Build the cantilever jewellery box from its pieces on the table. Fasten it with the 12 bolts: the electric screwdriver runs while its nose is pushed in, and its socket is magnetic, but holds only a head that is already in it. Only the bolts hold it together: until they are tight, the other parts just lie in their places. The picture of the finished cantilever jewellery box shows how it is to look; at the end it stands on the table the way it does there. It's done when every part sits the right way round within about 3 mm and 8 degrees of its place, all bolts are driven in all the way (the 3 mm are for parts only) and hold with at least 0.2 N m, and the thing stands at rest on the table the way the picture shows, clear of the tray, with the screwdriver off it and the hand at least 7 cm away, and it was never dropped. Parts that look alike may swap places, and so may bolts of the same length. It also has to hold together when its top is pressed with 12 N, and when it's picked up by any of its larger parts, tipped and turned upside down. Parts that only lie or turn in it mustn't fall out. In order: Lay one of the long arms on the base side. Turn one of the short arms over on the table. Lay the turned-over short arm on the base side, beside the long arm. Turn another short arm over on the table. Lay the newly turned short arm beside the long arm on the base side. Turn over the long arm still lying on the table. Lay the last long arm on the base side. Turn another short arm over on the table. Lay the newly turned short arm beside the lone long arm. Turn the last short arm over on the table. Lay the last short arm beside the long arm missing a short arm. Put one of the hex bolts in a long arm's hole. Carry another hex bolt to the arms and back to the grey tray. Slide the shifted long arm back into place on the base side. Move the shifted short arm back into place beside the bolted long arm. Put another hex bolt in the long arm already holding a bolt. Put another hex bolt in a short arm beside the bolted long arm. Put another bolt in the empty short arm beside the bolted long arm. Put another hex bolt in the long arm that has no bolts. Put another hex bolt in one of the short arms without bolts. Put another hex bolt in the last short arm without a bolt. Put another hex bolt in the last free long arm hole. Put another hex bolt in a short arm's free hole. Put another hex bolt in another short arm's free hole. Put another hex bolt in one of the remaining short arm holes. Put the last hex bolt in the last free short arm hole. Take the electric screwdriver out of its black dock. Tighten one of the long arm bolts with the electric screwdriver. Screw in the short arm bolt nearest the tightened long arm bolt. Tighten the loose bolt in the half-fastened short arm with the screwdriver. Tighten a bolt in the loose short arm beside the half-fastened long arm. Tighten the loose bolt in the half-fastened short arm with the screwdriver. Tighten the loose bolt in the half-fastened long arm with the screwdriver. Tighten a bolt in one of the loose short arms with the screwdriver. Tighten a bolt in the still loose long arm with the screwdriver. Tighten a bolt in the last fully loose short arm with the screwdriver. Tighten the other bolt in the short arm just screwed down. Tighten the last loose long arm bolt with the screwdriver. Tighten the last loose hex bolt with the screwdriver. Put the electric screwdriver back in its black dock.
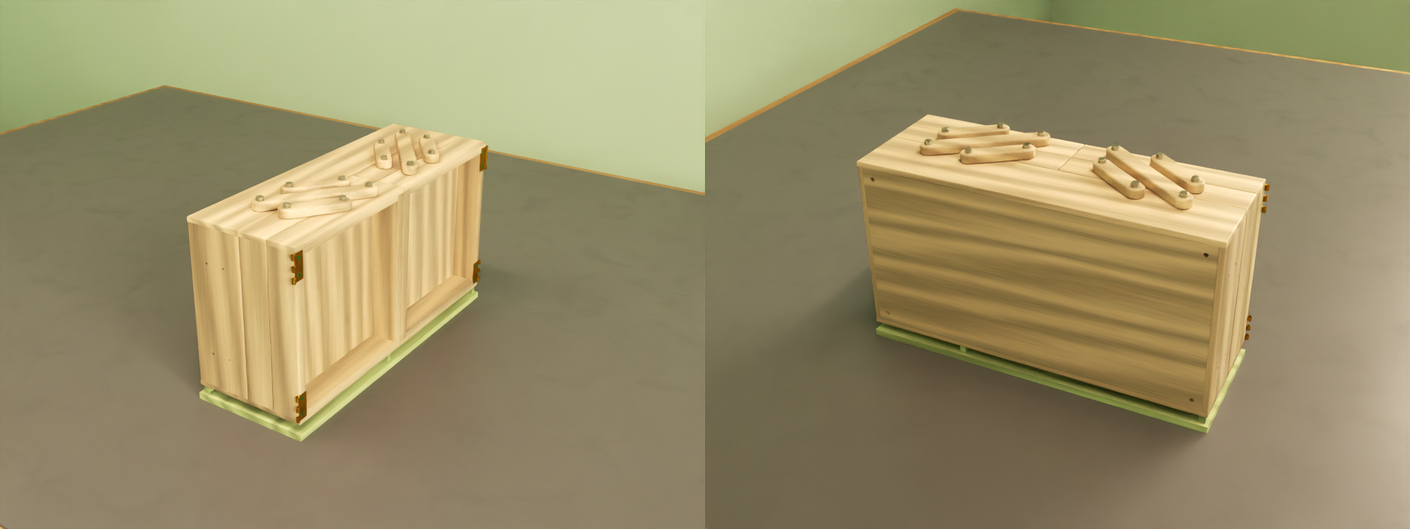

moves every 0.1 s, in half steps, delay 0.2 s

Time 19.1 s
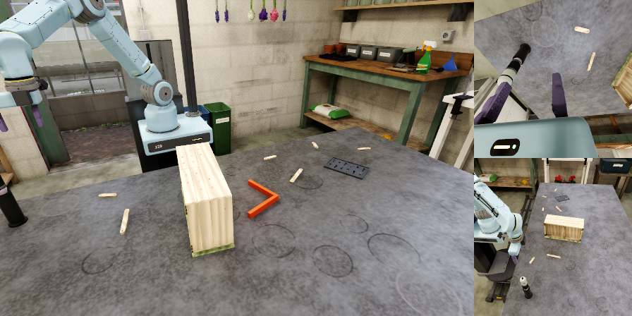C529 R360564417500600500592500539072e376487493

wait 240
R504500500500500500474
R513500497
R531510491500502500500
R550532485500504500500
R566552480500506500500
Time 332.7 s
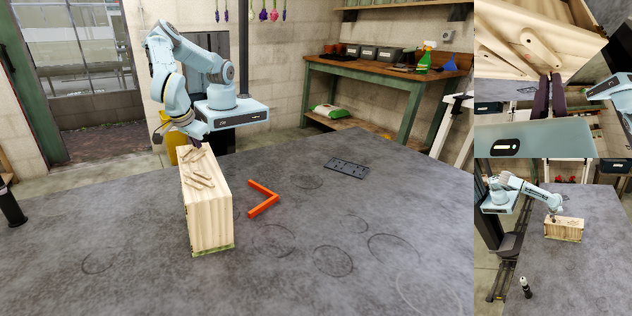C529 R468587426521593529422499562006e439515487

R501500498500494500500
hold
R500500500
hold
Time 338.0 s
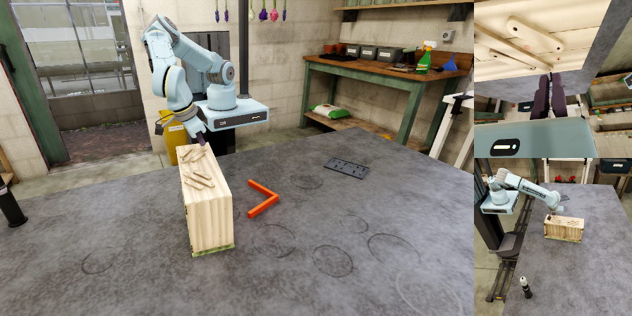C529 R472584424533593514463499593006e436511492

R500500500500500500500
R500500500
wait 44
R502502501
R502506501
R502506501
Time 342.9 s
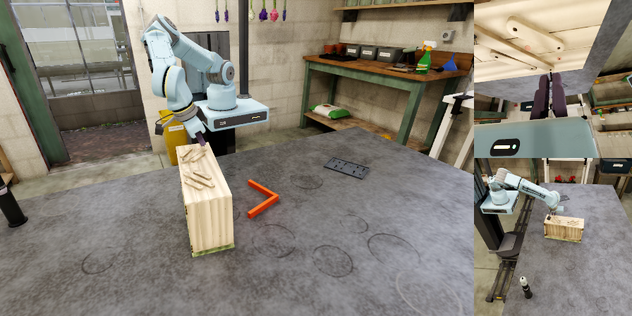C529 R472584424533593514463499593006e436511492

R500504500
R500502500
R500502500
R500502500
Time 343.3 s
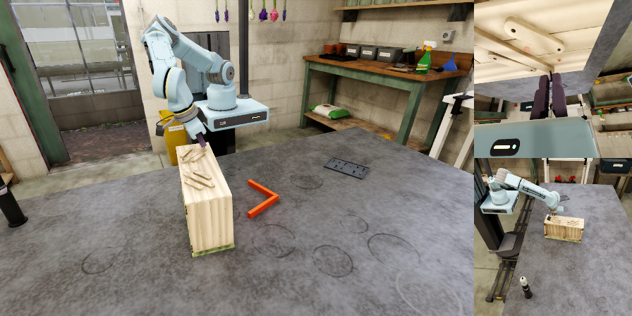C529 R473585424533593514463499593006e436511491

R500502500
R500502500
R500502500
R500504500
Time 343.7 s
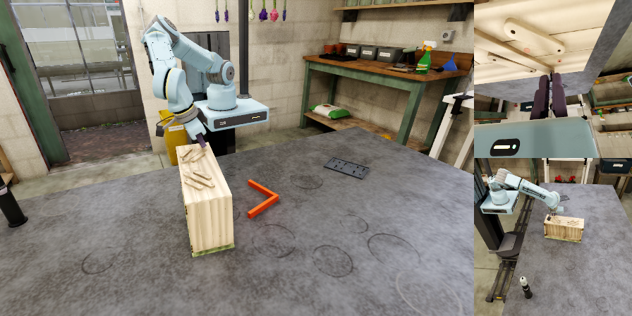C529 R473585424533593514463499593006e436511491

hold
hold
hold
hold
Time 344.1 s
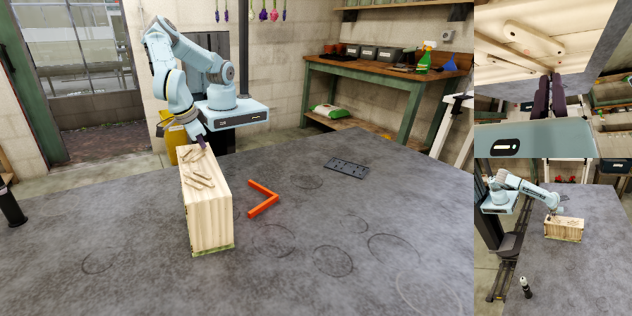C529 R473586424533593514463499593006e436512491

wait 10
R497500501
R495500502
R494500504
R493502505
R493502505
R500500500
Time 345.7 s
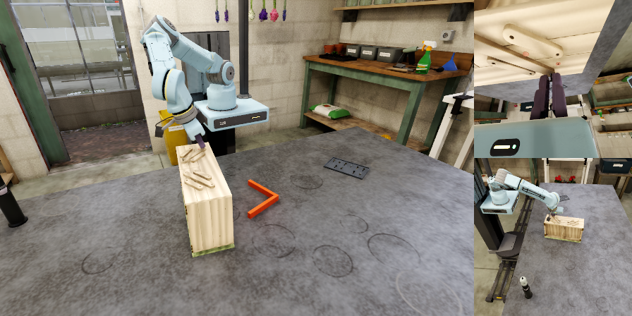C529 R472586425533593514463499593006e435511492

R501500498
hold
hold
hold
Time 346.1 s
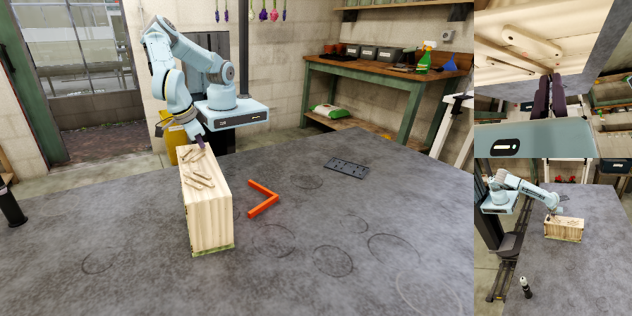C529 R472586425533593514463499593006e435511492

hold
hold
hold
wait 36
R501498498
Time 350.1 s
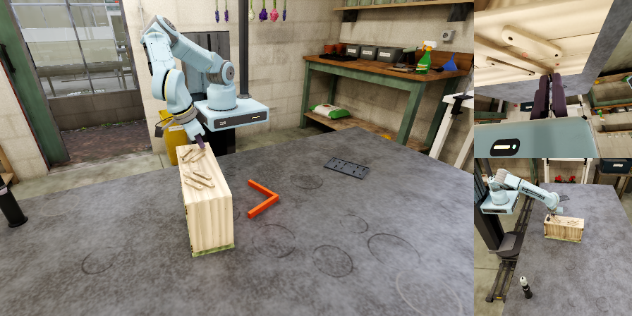C529 R472586425533593514463499593006e435511492

R503494499
R502494501
R499492502
R499488502
R500486500
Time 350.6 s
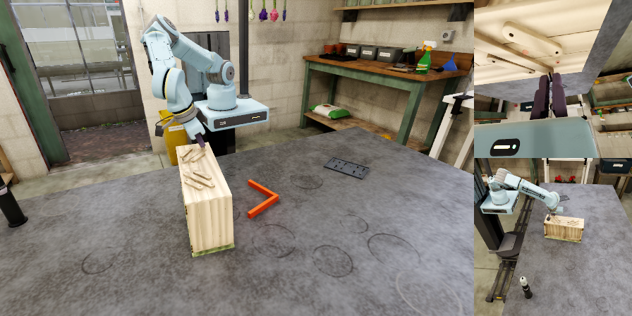C529 R472585425533593514463499593006e435511492

R502488501
R502492501
hold
hold
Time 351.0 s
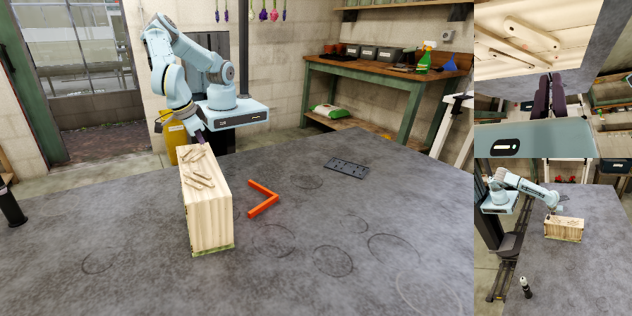C529 R472582425533593514463499593006e436509493

hold
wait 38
R502492501
R506478501499500502500
R521474504497498505500
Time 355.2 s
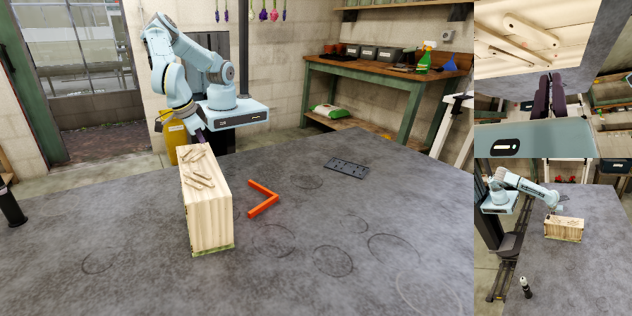C529 R472582425533593514463499593006e436509493

R540484509496496512500
R562492516494492517500
R578496520491490522500
R589498523490490524500
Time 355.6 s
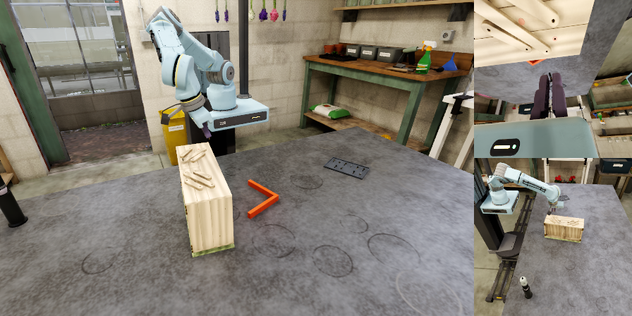C529 R480578427525596512460499592006e442503494

R593500525487490525500
R593500525487490525500e576468501
R595498524485490524500
R599496522485490524500
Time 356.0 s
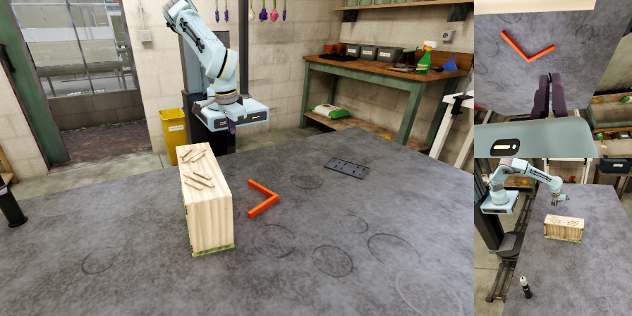C529 R500578432506600505454499589006e458494494

R595496522485490526500
R594498523485490526500
R594498523485490524500
R592496522486490522500e588498504
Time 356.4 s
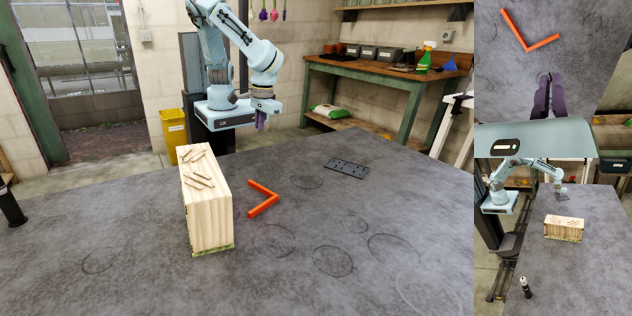C529 R521577437488599493447499585006e478490494

R578498520488492519500
R568500517487492516500
R570504518486492518500
R578514520486490518500
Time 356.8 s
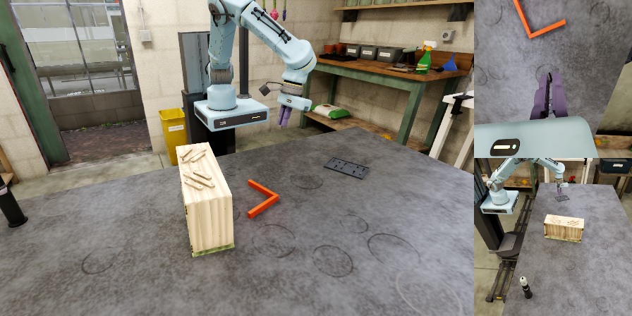C529 R538577442474595482442499581006e496490496

R587528520485490520500
R588536521483492520500e595542504
R587546522483492520500
R582552520484490519500
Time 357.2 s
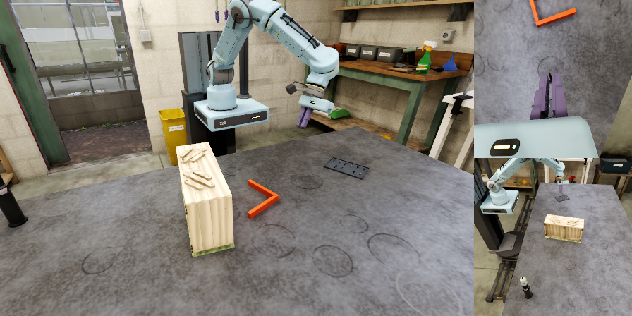C529 R556582446463588470437499578006e515496497

R583556518485490517500
R579558516485492517500
R577564517485492517500
R572566517486492515500
